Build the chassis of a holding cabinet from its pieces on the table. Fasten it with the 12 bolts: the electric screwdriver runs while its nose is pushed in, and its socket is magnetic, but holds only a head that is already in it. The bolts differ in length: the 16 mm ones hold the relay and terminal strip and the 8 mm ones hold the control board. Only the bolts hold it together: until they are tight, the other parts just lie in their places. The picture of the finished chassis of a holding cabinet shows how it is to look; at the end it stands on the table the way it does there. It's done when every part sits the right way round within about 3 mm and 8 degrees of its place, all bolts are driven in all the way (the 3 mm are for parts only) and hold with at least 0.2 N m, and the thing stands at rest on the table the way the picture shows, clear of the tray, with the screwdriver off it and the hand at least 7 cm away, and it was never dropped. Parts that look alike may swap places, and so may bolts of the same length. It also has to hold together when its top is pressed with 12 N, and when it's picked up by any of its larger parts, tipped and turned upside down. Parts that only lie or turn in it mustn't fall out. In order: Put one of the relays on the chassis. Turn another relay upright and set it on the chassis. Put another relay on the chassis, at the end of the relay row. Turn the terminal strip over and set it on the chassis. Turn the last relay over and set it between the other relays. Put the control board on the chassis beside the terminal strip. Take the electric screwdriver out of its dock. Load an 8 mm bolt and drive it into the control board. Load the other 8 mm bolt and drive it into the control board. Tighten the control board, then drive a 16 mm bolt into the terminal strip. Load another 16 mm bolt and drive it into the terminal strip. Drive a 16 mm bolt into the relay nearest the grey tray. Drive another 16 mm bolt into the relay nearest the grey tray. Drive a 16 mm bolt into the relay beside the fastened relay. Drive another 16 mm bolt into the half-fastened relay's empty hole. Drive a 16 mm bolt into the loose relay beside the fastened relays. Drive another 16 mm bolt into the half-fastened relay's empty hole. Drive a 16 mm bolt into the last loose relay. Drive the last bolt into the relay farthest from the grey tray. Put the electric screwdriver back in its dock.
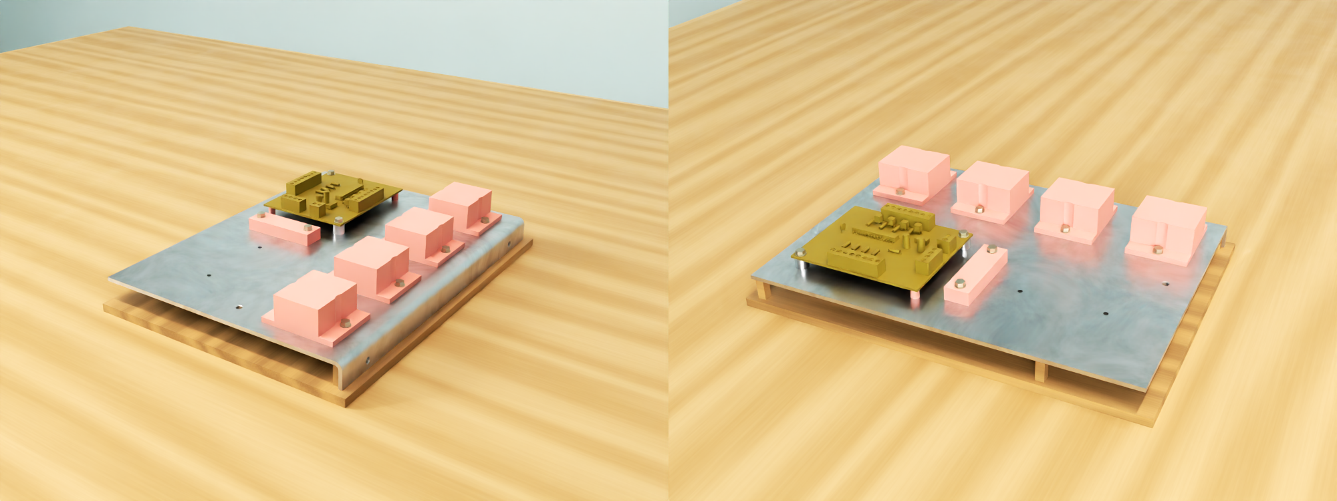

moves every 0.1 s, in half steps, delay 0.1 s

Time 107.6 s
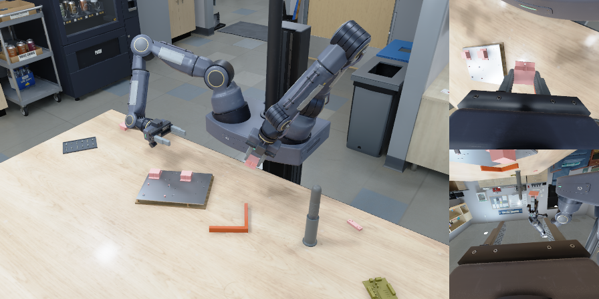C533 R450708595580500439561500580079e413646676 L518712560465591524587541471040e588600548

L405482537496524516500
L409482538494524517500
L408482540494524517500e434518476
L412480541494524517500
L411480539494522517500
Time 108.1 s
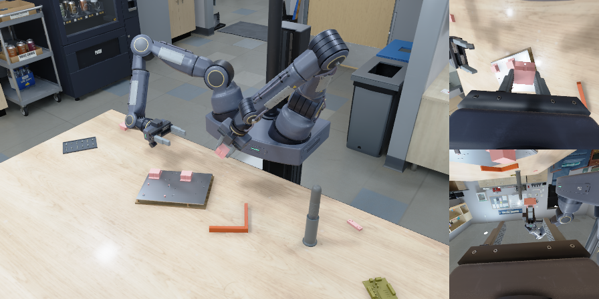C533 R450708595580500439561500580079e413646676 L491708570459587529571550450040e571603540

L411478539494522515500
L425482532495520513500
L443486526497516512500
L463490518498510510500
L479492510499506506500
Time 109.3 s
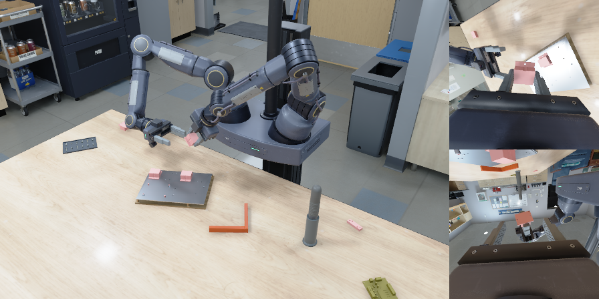C533 R450708595580500439561500580079e413646676 L466702581453582534549556434040e552608538

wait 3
L504500501498502501500
L504504499493508503500
L506508499487518503500
L507512497481530504500
L509516498474542504500
L511520498468554507500e482516490
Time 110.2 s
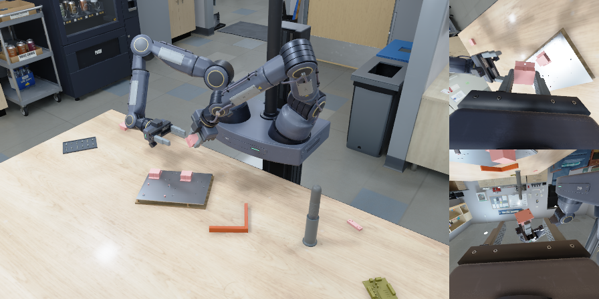C533 R450708595580500439561500580079e413646676 L466704581456584533539551423040e551608538

L511524496463562508500
L512528494461568507500
L512530494460574505500
L512530494462578504500
L510528492465578502500
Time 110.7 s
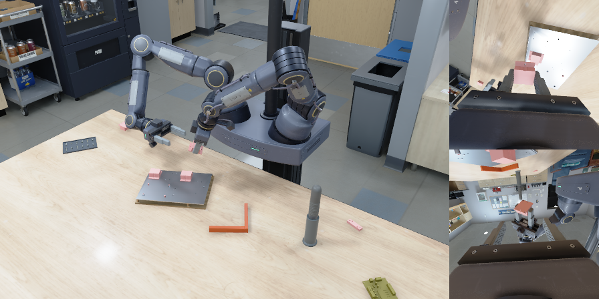C533 R450708595580500439561500580079e413646676 L468711580469592525481520404040e544613536

L510528492467578501500
L512530494469580499500
L514530495472582496500e465534490
L514530493475580494500
L512530493479580493500
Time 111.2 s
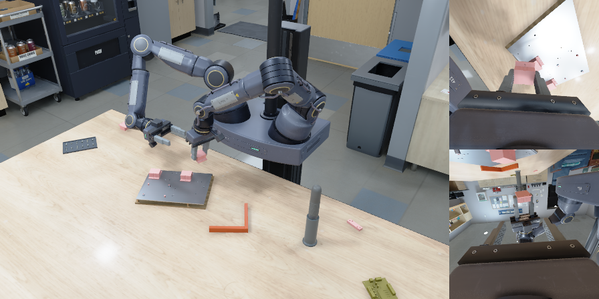C533 R450708595580500439561500580079e413646676 L471719579485598514418496443040e535621535

L510530492481576492500
L510530494485562492500
L509532496489548493500
L505528495493534494500
L505524497495524497500
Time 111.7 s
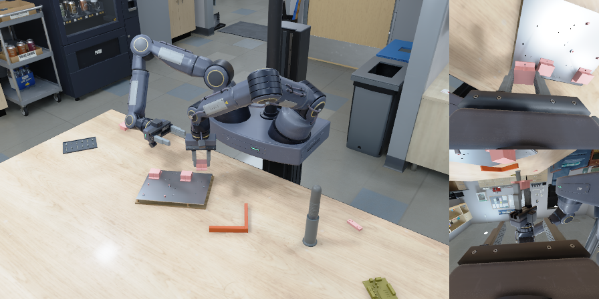C533 R450708595580500439561500580079e413646676 L473728578498600503400498503040e526628535

L504520501
L505514503500504500500
L504506501
hold
hold
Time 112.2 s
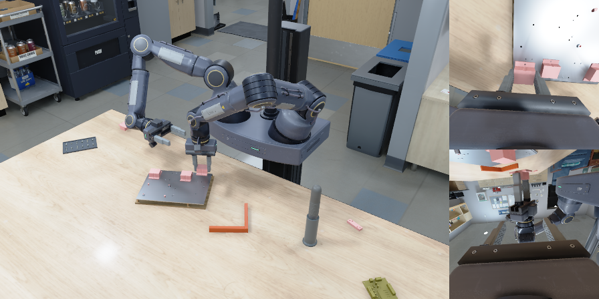C533 R450708595580500439561500580079e413646676 L474733578501600501401500515040e523631535

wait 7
L502500500
L500506502
L500514502
L502520500e490518498
L502524500
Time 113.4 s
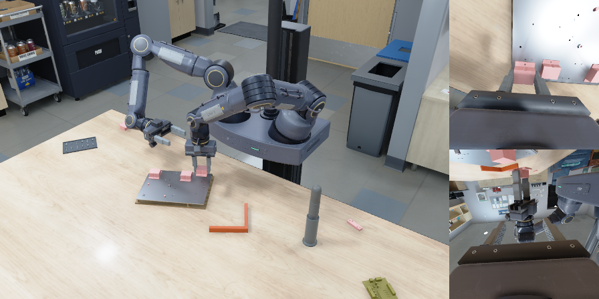C533 R450708595580500439561500580079e413646676 L474735578501600501401500515040e522632535

L504526501500498502500
L503522503
L503514503
L504510501
L502506499
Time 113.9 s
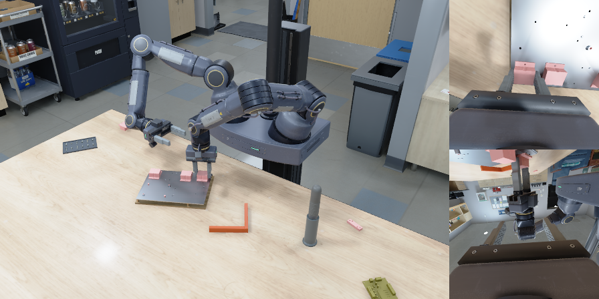C533 R450708595580500439561500580079e413646676 L474741578500600501401500514040e520636535

hold
hold
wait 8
L500502498
L499502498500502500500
L497502497
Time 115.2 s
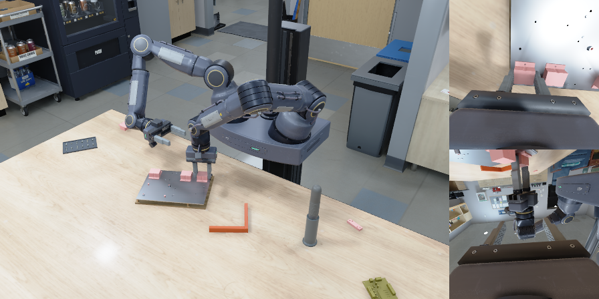C533 R450708595580500439561500580079e413646676 L474742578500600501401500514040e520636535

L498500500
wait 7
L498500500500500502514
L498500500500500502508
hold
hold
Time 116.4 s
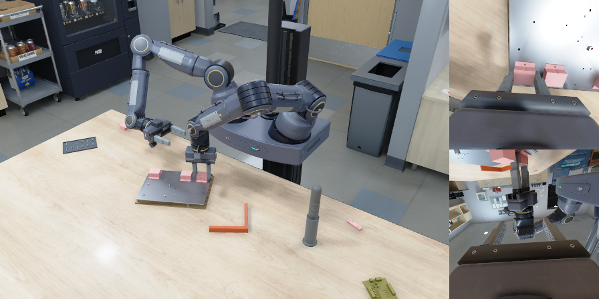C533 R450708595580500439561500580079e413646676 L473742578500600501401500515042e519637535

hold
L504498501500500500500
hold
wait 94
L502496500
L502490500
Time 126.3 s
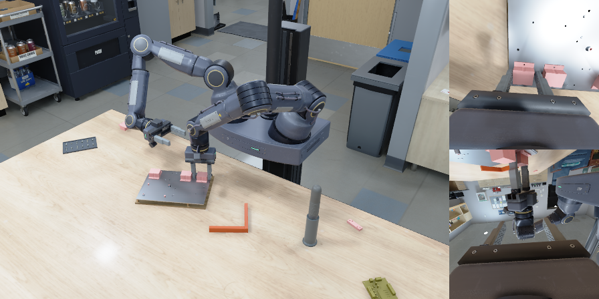C533 R450708595580500439561500580079e413646676 L473742578500600501401500515048e519637535

L502482499
L505470497500498500500
L512464493500494500505
L525464489500488500500
L543468481500478500500e544472486
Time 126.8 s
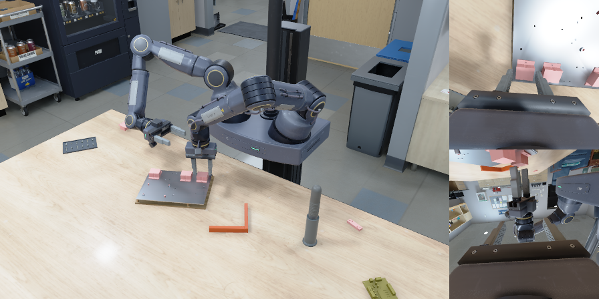C533 R450708595580500439561500580079e413646676 L474736577500600501401500512048e522633535

L561476475500470500500
L575486468500464500505
L585494462500460500500
R502500500 L585500460500458500503
L586502458500456500500e571474486
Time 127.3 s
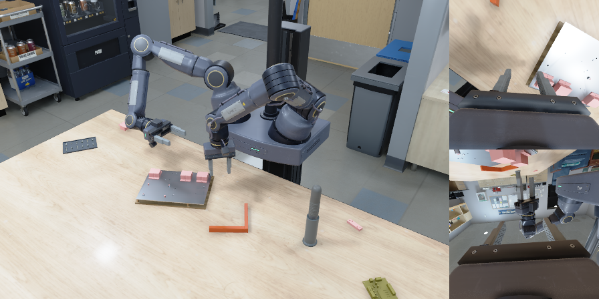C533 R450708595580500439561500580079e413646677 L493731568499600501402500480058e538623531

L590504457500454498504
L594506456500454498500
L597504455500456500503
L599500455500454500500
L599498453500452500503
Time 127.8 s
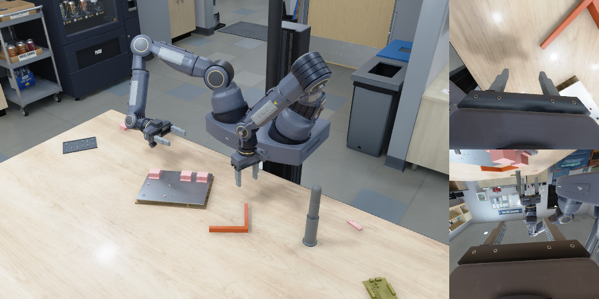C533 R450709595580500439561500580079e413646676 L518733556499600501420500440065e559615530

L595500454500454500500
L592502458500456500503
L592500460500454498500
L593496460500454498500
L593496460498454500500e566482536
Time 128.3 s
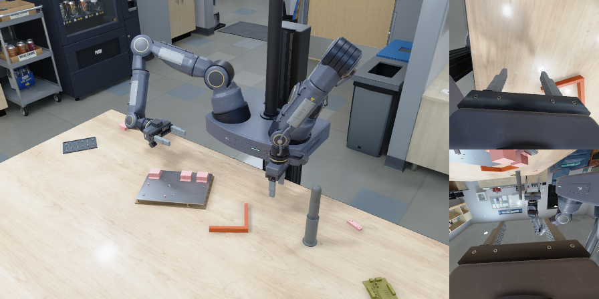C533 R450708595580500439561500580079e413646676 L543733543499600501454501411071e581607537

L594498458498454500504
L590500457500454500500
L590500455500454498500
L592502458500454498500
L590502459500456500500
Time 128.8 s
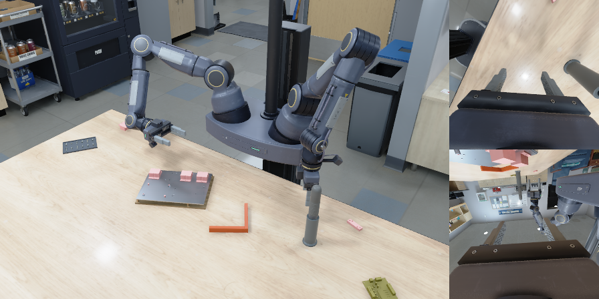C533 R450708595580500439561500580079e413646676 L568732531499600500497500400075e597603546

L587500461500456500500
L585496462498456500504
L589494463498456500500
L588500465500460498500
L576510466500464498500
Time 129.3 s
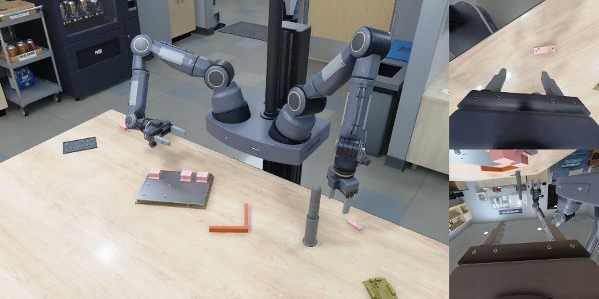C533 R450708595580500439561500580079e413646676 L593732520499600499539500408075e606603552

L556518470500472500500
L542522479500480500497
L525522489500488500500
L509518496498494500500
L502512499
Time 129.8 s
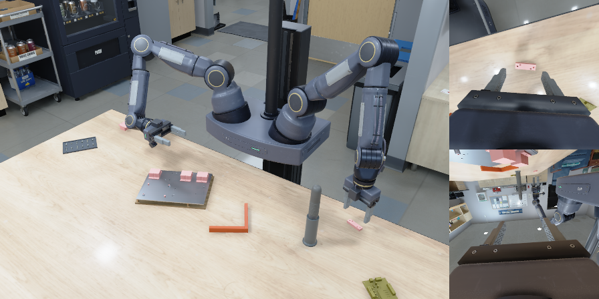C533 R450708594580500439561500580079e413646676 L605738514499600500557501418076e611609549

hold
hold
hold
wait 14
L500504500
L500510500
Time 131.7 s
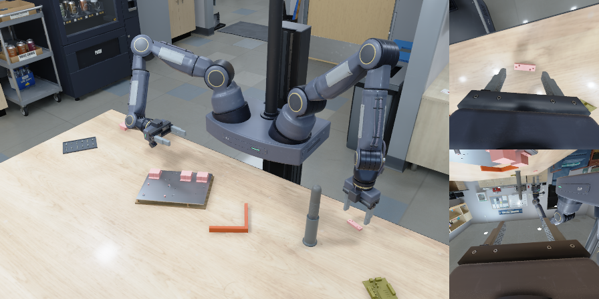C533 R450708594580500439561500580079e413646676 L605739513499600499557500418076e611610547

L502520500
L502528500500500498500e506522481
L502532500
L502530500
L501522502
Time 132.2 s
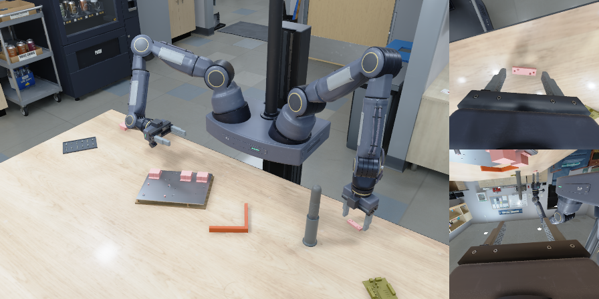C533 R450709594580500439561500580079e413646676 L605746513500600500557500418076e612615543

L500514500
hold
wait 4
L500500502
hold
L501500502498500500460
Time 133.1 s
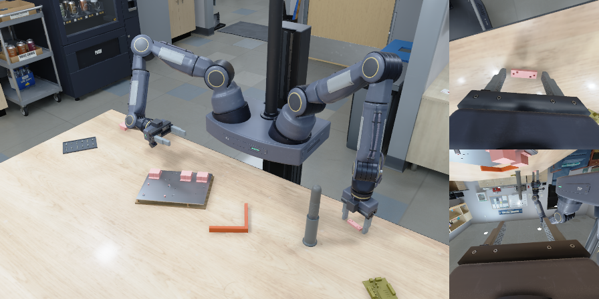C533 R450708594580500439561500580079e413646676 L605749513500600499557500418076e613617540

L501498502498500500460
L500498500500500500460
hold
L500500500500500502460
L501500502500500502460
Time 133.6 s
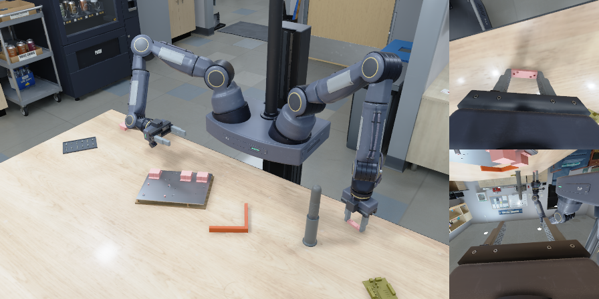C533 R450708594580500439561500580079e413646676 L605749513500600499557499418054e612617540

L501498502500500500490
L501500502500500500490
L500500500500500500490
hold
hold
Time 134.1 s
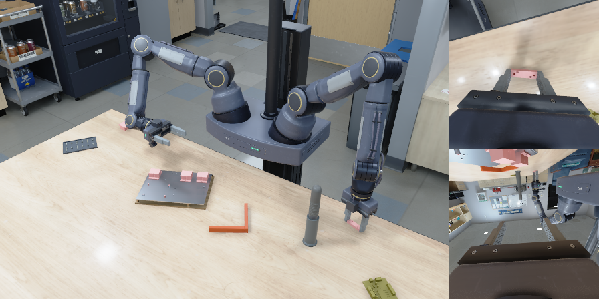C533 R450708594580500439561500580079e413646676 L605749513500600499557499418054e613617540

hold
hold
hold
L501498502
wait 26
R502498500502500500500
R500498498507500496500 L502492500
R501498494517502488496 L502482500
R503500488531504474500 L498470501500498500500
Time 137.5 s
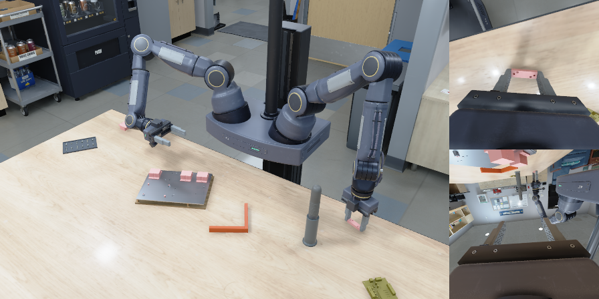C533 R450708594579501439561495579079e413645676 L605747513500600499557499418054e613617541

R505500481543504465492 L491456502504496501500
R506498475556504455500 L483438504507492504500
R507494471564506447495 L472424504511488505500
R508494473564506445500 L459418507517484508500
R506496473565506443495 L447416506520480511500
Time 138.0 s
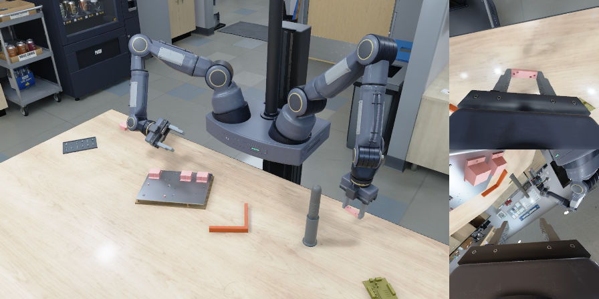C533 R452708587577500436550436559066e413642668 L600732513497600505563506423054e610608549

R507496471565506443500 L443416507522476511500
R508496467565506439494 L439414508526474510500
R508498467566506437500 L438416510526474510500
R508498467569506434496 L436414512529474509500
R509498469566508435500 L437416514529474507500
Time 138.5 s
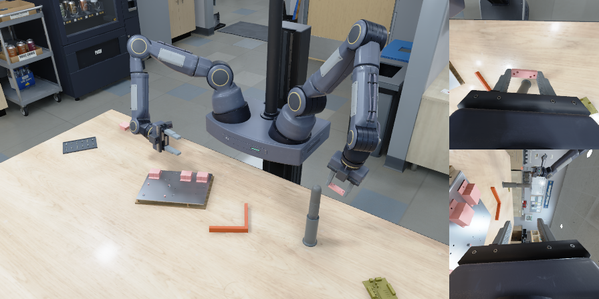C533 R454708579573499431501400502051e413639657 L584709515484596525577528443054e604600557

R509498469562508438495 L438416512529476507500
R507496469562506436500 L438414510529476507500
R505496468561506434495 L439420508530476505500
R505496468561506432500 L434434509530478503500
R505496468561506430496 L426450509532478503500
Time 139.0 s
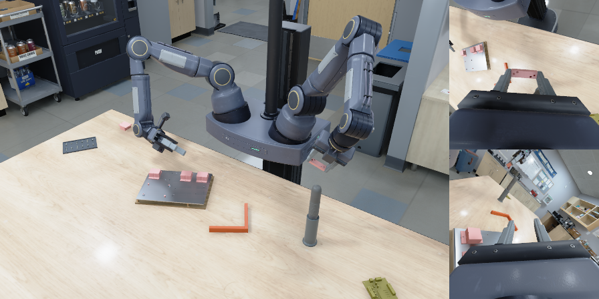C533 R456707570568499427445433450041e414636647 L567686518472585545585543471054e600598558

R506496466561506432500 L415466511533478501500e499522461
R508496467559506434500 L409478512533480501500
R510496467555508433500 L403488510533482499500
R508496467555508431497 L397494509533482499500
R506496464558506427500e511496463 L393496510533480499500
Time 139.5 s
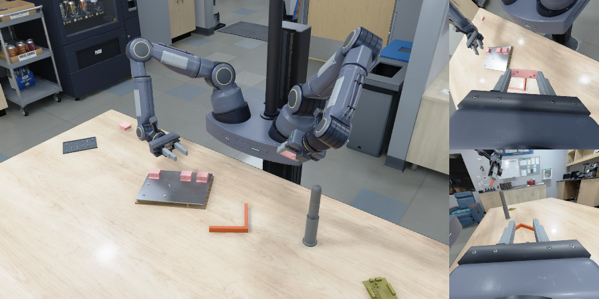C533 R458706560563499422423513438034e416635638 L542680520462568562588548502054e598603547

R506496464557506425500 L395498508533482498500
R508496467555508424500 L395500510533484498500
R507496471552508428500 L397506509533484498500
R509494471551506430500 L400514507534484496500
R509498469546506435500 L409526503534486494500
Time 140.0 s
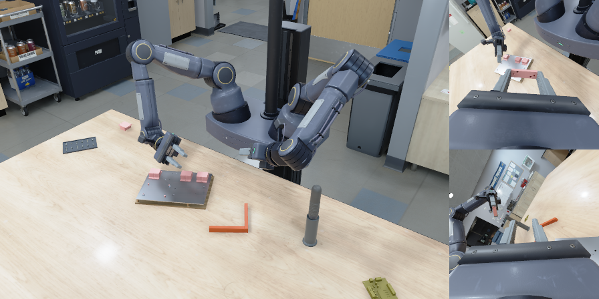C533 R459705550557499418457584469034e418634630 L513681522453547575587539530054e589614531

R512498466538506443500 L417540505534490494500e454576442
R514498464531504454500 L421552506536490494500
R516496467522502468500 L422556507534492494500
R517496473513502478500 L422560510534492494500
R512496482 L424556511534494494500
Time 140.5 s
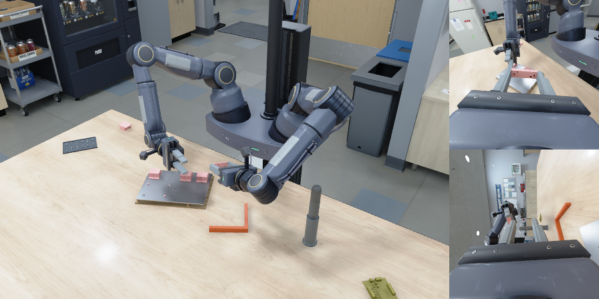C533 R462704540554500416497600498034e420635624 L490694524449523583586520547054e574635516

R509496490 L428552510532494493500
R503498495 L439544506528496494500
R502498500500500500500 L454532506521496497500
L469520503515496497500
L481510502509498498500
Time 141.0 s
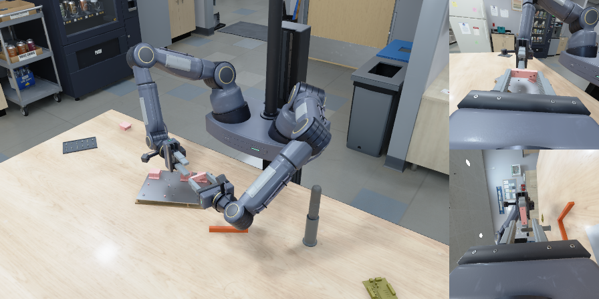C533 R464704538554500416500600500034e421635623 L473706526446503584584502554054e560657511

L493504503
hold
hold
L502498500
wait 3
R501500496
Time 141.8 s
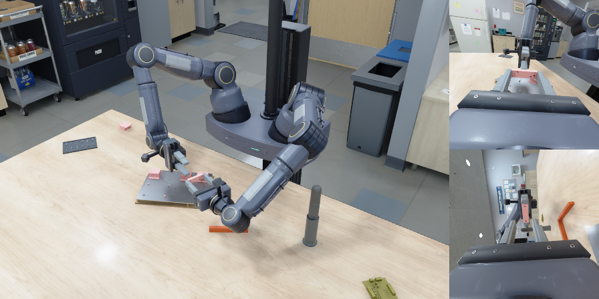C533 R464704538554500416500600500034e421635623 L472707526446501584584500554054e557660511

R504502493500498500500
R508502485500496500500
R511502478500496500500
R517502473
R521502472500498498500
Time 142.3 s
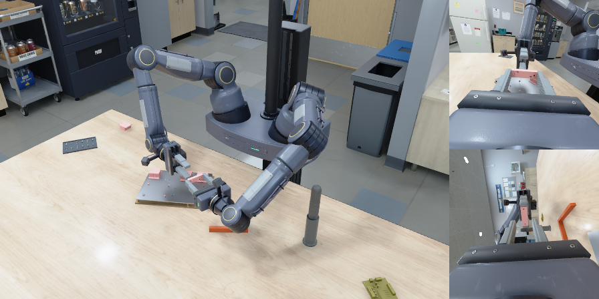C533 R465705534556500417500600500034e422637620 L472707526446501584584500554054e557660511

R521500472
R521498472
R518498477
R512500484
R508500494
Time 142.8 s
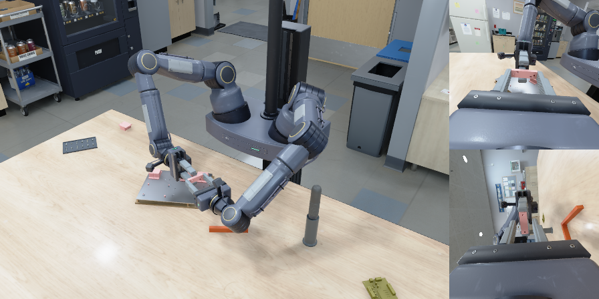C533 R470705526557499418501600500034e423639614 L472707526446501584584500554054e557660511

hold
hold
R500498502500500500466
hold
hold
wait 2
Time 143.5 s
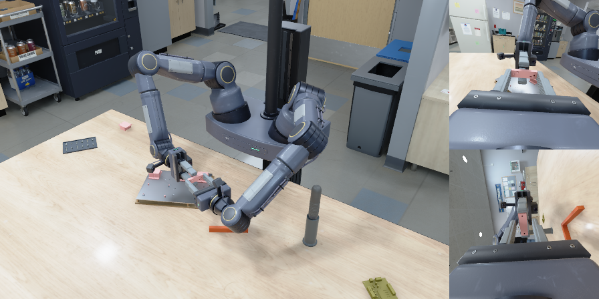C533 R471705526556500417501600500029e424640614 L472707526446501584584500554054e557660511

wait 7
L501498502500500500519
hold
hold
hold
hold
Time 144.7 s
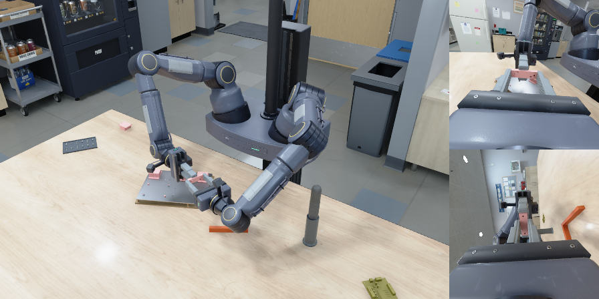C533 R471705526556499417501600500015e424640614 L472707526446502584584500554056e557660511

hold
hold
hold
hold
hold
L500498502
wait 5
R501498506 L505498497
R497498512500500502500 L508498494
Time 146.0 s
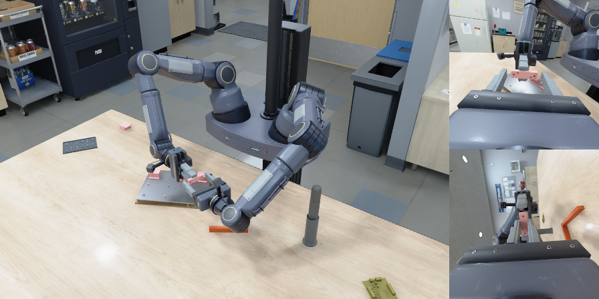C533 R471705526556500417501600500015e424640614 L472707526446502584584500554073e557660511

R492500519498500510500 L512498484
R486504524495498519500 L518498477
R484506525493496531500e508476510 L520500474
R484506525490496541500 L519500472
R486510524487492555500 L516498477
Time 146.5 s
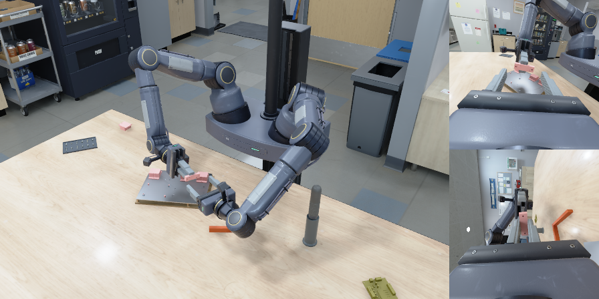C533 R468706531557506418483598496015e424636616 L476707520446502584584500554073e559661511

R487514520484490570500 L511496486
R490516516482486576500 L505498495
R490516516482480576500 L502498499
R490516516482476576500
R490516516482474576500
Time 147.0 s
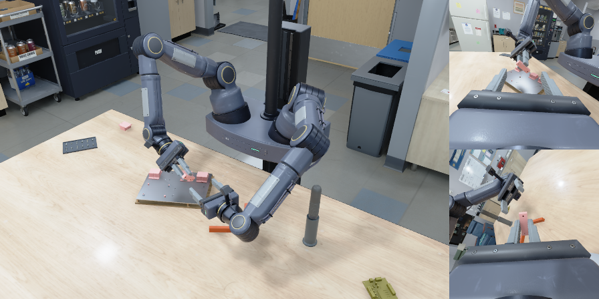C533 R464711536555531423428565475015e429625619 L478706516446502584584500554073e559662510

R488516516485470573500
R488514516488466567500
R488514518489464565500
R490516518488458569500
R489516520488454567500e531472489
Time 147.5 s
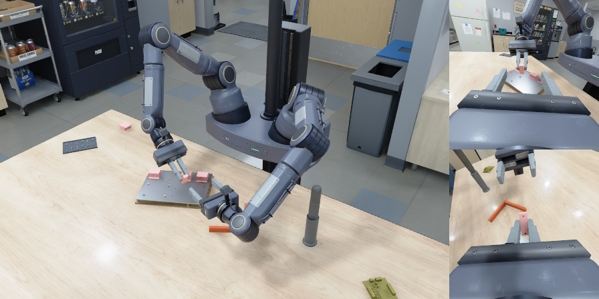C533 R461716540549557434418504443015e436616620 L478706517446502584584500554073e559662510

R490514518491452564500
R489514520492446562500
R487516520494444560500
R487514520497442557500
R489512520499438555500
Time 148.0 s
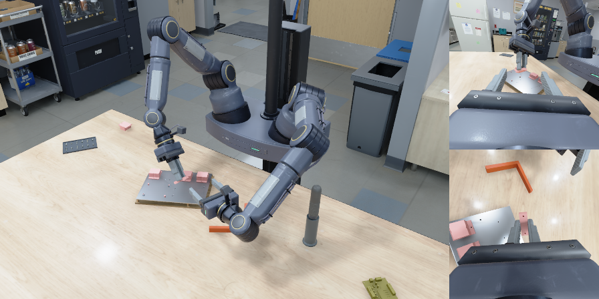C533 R457720545538578450466461414015e444610617 L478706517446502584584500554073e559662510

R489512520501438549500
R487512520502440544500
R487512522505436542500
R487512522507432541500
R487512522510430537500
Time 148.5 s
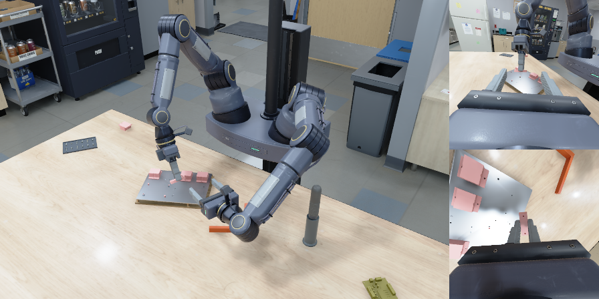C533 R454724550525591468532461414015e455606612 L478706516446502584584500554073e559662510

R486512524510426535500
R485510521513428532500
R485512521516428528500
R488516518515438522500
R489518514512450517500e519516472
